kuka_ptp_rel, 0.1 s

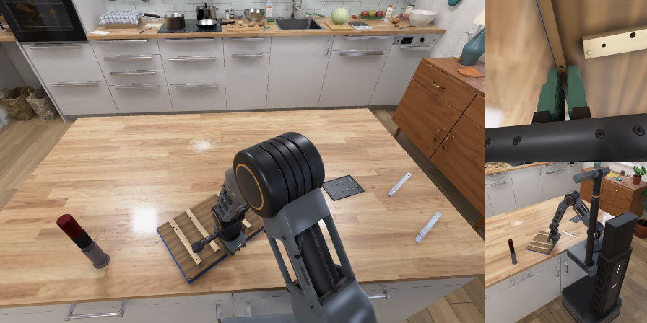R joints -28 35 122 -1 23 -96, 393 174 24, 0 0 -100, 82 57 0, 8. Torso joints 469. Base. Camera 23 161 743, 73 -5 -68, -7 -100 0

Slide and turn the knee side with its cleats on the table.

PTP_REL {A1 -0.03, A2 0.17, A3 -0.10, A4 -0.01, A5 -0.07, A6 0.04}
GRIP(0.5)
